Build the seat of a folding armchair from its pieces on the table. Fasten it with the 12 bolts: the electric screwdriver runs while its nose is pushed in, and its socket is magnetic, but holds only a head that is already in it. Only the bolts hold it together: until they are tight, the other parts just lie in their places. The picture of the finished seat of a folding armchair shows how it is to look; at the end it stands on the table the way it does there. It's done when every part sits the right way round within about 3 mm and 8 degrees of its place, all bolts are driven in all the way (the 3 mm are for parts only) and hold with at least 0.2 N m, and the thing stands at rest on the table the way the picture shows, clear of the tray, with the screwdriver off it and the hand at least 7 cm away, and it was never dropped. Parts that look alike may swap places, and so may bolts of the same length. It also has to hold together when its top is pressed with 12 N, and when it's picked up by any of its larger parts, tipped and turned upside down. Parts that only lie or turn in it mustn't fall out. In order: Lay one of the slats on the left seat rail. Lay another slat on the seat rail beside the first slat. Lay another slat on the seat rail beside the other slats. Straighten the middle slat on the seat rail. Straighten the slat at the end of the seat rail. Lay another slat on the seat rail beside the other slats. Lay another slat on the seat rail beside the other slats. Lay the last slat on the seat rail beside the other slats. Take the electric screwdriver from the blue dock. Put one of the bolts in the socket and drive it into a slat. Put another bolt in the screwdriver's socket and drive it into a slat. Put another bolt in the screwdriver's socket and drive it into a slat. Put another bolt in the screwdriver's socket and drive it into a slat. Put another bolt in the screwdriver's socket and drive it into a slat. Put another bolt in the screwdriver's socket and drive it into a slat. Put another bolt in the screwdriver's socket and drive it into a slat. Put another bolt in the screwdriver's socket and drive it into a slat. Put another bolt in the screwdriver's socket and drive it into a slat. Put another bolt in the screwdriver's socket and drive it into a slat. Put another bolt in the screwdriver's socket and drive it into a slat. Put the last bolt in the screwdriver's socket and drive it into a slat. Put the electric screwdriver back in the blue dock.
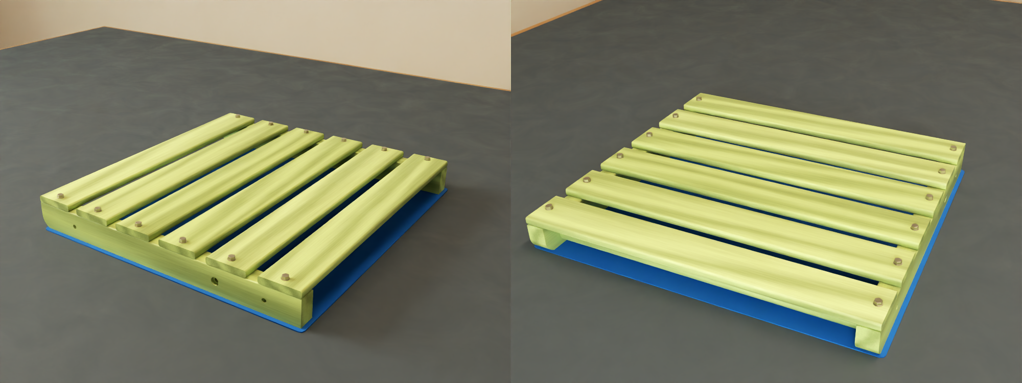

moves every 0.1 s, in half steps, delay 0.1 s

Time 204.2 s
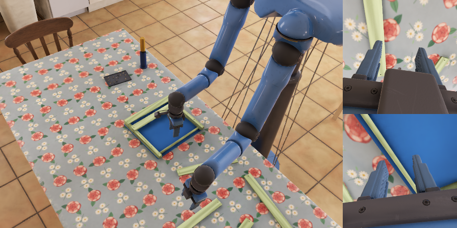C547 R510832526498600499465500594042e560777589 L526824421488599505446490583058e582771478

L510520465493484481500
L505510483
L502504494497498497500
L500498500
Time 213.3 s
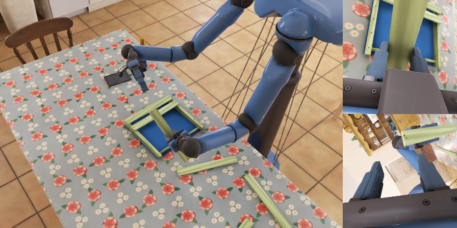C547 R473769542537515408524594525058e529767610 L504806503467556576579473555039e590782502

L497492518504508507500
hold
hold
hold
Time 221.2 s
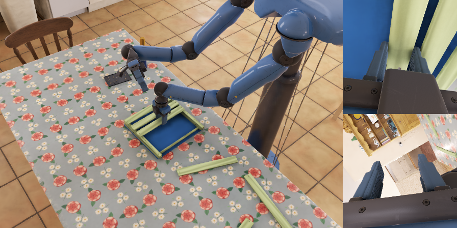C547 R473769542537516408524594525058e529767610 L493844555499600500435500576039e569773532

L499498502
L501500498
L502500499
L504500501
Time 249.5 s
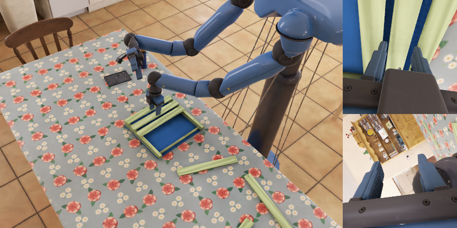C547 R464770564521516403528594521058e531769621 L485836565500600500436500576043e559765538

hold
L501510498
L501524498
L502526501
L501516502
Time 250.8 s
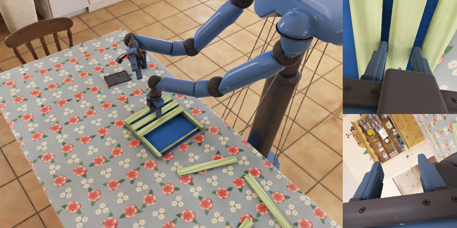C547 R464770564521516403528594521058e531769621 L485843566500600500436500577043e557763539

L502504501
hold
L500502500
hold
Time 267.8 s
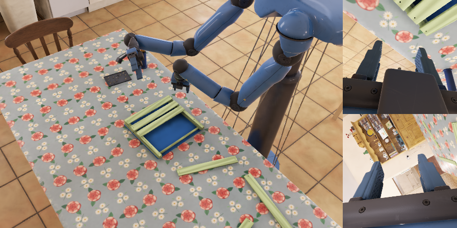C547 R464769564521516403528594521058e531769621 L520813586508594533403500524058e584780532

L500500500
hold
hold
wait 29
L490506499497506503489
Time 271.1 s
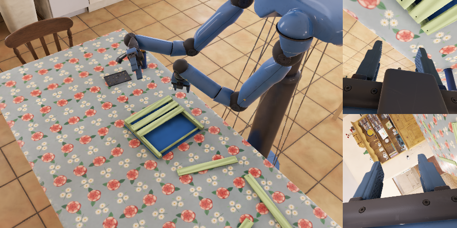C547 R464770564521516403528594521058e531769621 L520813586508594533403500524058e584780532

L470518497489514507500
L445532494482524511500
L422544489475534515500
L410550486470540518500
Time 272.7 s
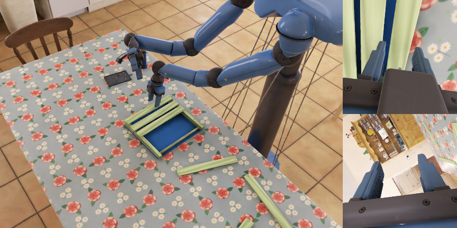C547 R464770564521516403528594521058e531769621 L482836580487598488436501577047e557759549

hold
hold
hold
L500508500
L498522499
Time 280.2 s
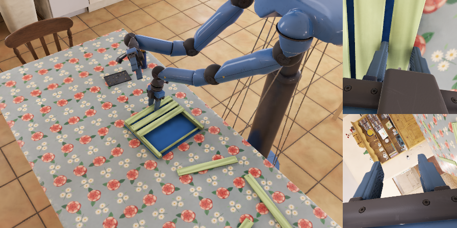C547 R464770564521516403528594521058e531769621 L482843579487598488435500576039e554755550

L502498501
L501498504
L497500503
L495500496
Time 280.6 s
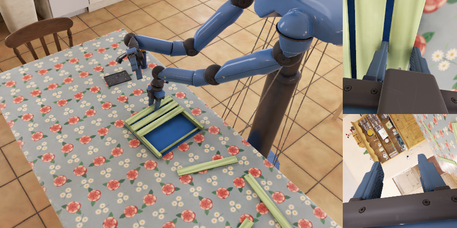C547 R464769564521516403528594521058e531769621 L482843580487598488435501576039e554755551

L499500496
L505502497
L506502500
L503502503
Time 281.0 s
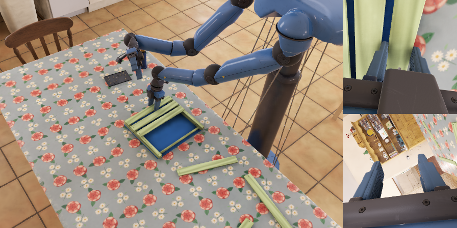C547 R464770564521516403528594521058e531769621 L482843579487599489435500576039e555756550

L499502504
L495502503
L496502499
L499502496
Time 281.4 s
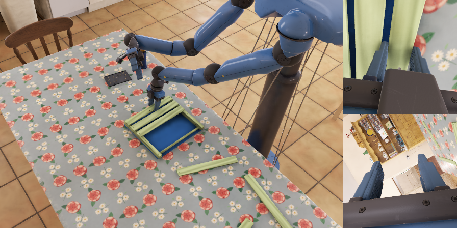C547 R464769564521516403527594521058e531769621 L482843579487598488435501576039e553754551

L503504497
L506504500
L504504501
L501504502
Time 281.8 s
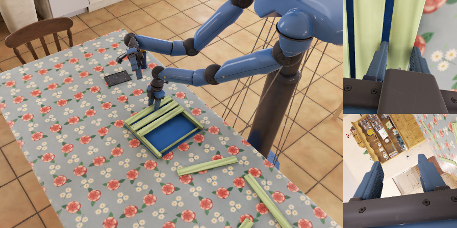C547 R464770564521516403528594521058e531769621 L482843579487598489434500576039e554755550

hold
L502506501
L502506499
hold
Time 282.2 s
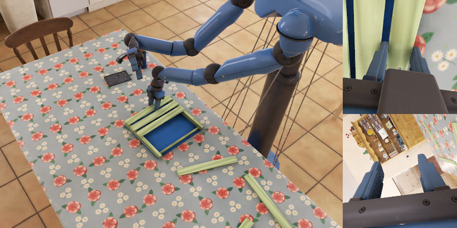C547 R464769564521516403527594521058e531769621 L482843579487598488434500576039e554755551

hold
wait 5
L502506499500500500515
L502506499500500500503
hold
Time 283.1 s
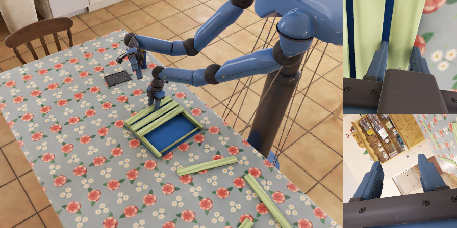C547 R464769564521516403528594521058e531769621 L482843579487598489434500576039e554755550

hold
L506504495499500498500
hold
hold
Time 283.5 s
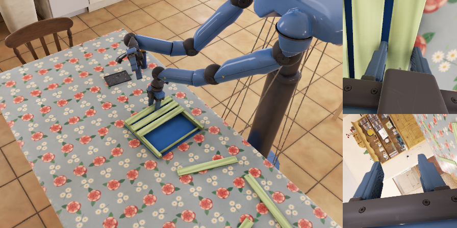C547 R464770564521516403528594521058e531769621 L482844580487599489435500576042e554754551

hold
hold
hold
hold
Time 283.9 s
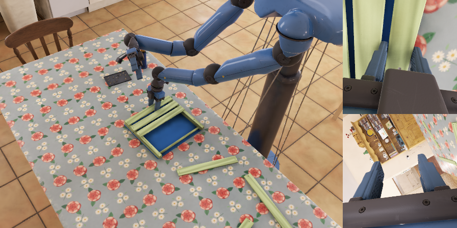C547 R464770564521516403528594521058e531769621 L482844579487599489435500576042e554754551

hold
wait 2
L500500500
hold
L500498500
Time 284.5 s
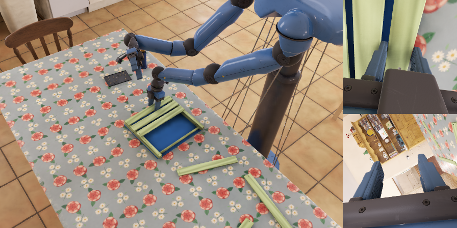C547 R464770564521516403528594521058e531769621 L482844579487599489435500576042e554754551

L499490502
L499482502
L501468502500502500500
L501454502500504500500
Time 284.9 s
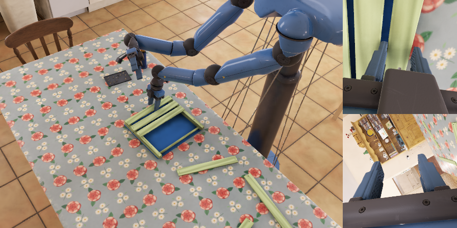C547 R464770564521516403528594521058e531769621 L481841580487599489435500576042e554756550

L507452506499518502516
L512460514501542504500
L518472522503560505500
L522484525503568505500
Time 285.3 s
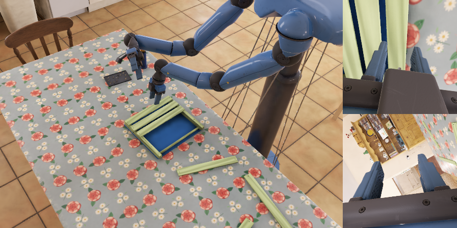C547 R464770564521516403528594521058e531769621 L484831583482598494459498591042e563765547

L522492525502568507500
L521494527502568507500
L521494527503568505500
L524494526503568505500
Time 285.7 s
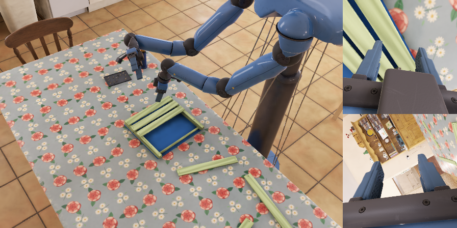C547 R464770564521516403528594521058e531769621 L489829589477597507510495599058e570771544

L526494526502568507500
L525494528502568507500
L526494526503566505500
L526492524503566505500
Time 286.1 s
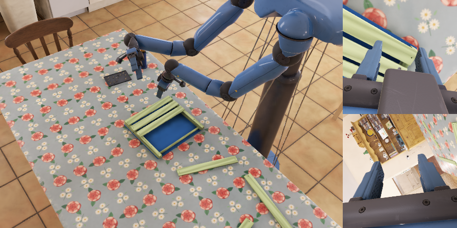C547 R464770564521516403528594521058e531769621 L494828595480596520559495581058e574774542

L526492524503568505500
L526494524503568505500
L524492524502566507500
L525492522502564507500
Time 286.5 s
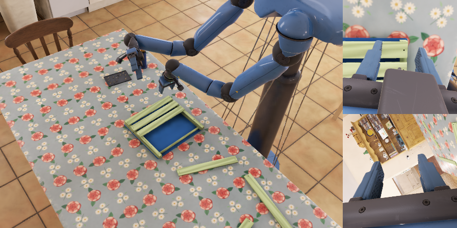C547 R464770564521516403528594521058e531769621 L499827599487595529588497547058e575774541

L523494519503554505500
L517496513503538503500
L510498507502522501500
hold
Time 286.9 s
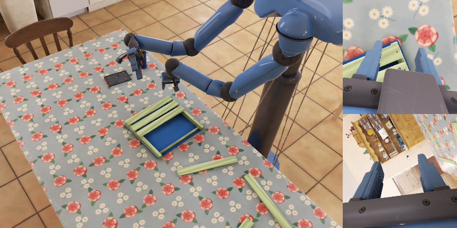C547 R464770564521516403528594521058e531769621 L503826603495594534599500513058e574774542

hold
L500500500500500500500
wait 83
L502500494500498500500
L509500476498492499500
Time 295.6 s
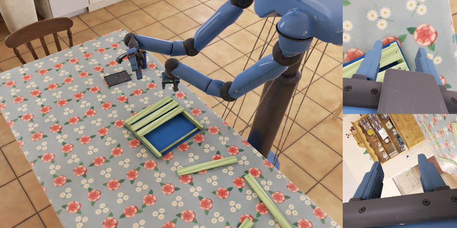C547 R464770564521516403528594521058e531769621 L504826603496594534599500512058e574774542

L520502454497486497500
L531502432495478494500
L537502417495472494500
L539504409493468494500
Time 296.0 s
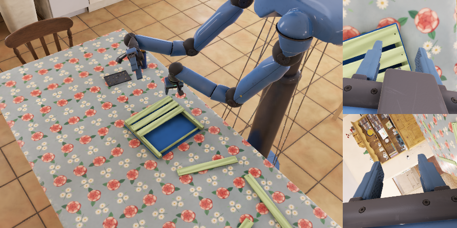C547 R464770564521516403528594521058e531769621 L510826589494595531596498527058e583780534

L541506406493468494500
L539504405493468494500
L539504405493468494500
L541506406493470494500
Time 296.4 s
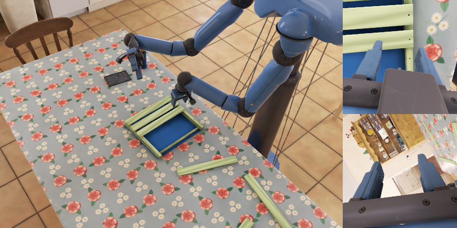C547 R464770564521516403528594521058e531769621 L518827568491597524586495550058e596785525

L543508406494470492500
L541506404494468492500
L541504406493468494500
L543504404494468492500
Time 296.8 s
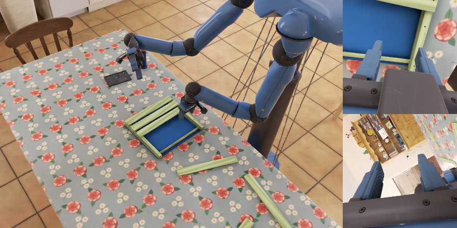C547 R464770564521516403528594521058e531769621 L527828547491598518572494569058e609787519

L545504405494468492500
L544506407494468492500
L543508406496468493500
L539506405496468493500
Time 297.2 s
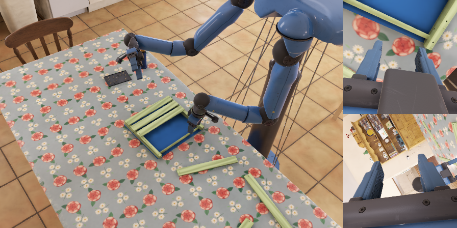C547 R464770564521516403528594521058e531769621 L537829526493599514552492585058e620787517

L538504407494468492500
L540502408494468492500
L542504408497468491500
L542504408497468491500
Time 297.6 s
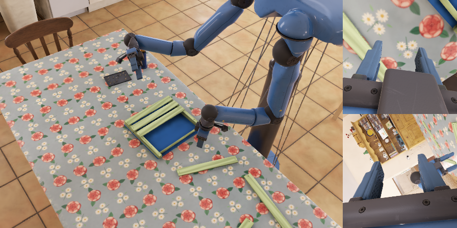C547 R464770564521516403528594521058e531769621 L546830506496599510529492595058e624786520

L542504408496468493500
L542504408497468491500
L540502408497468491500
L541504406497468491500
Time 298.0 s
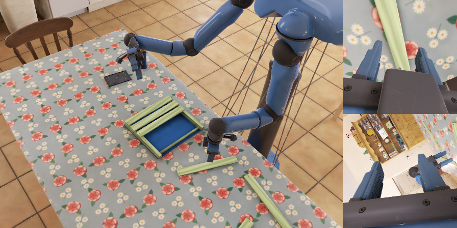C547 R464770564521516403528594521058e531769621 L555831486500600508505492600058e622786522

L541506406498468491500
L541506406498468491500
L541506404498468491500
L543506404498468491500
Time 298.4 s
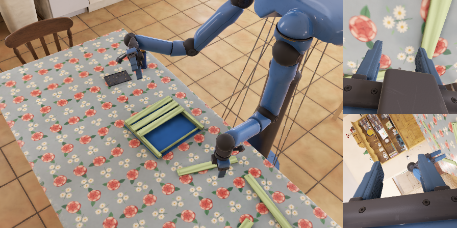C547 R464770564521516403528594521058e531769621 L565832465504600508480493598058e616787518

L543504404498468491500
L542504408499468489500
L544506409499468489500
L542506408498468491500
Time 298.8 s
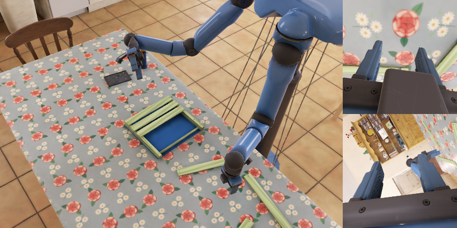C547 R464770564521516403528594521058e531769621 L574833445509599510456495590058e609786508

L541504406498466491500
L541502406501466490500
L540502408500468492500
L538502415500472492500
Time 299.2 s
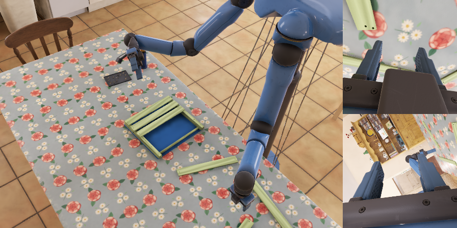C547 R464770564521516403528594521058e531769621 L583834425512598514434497575058e605782491

L534500429500476494500
L523498451499482496500
L512498472499490498500
L505498489499496498500
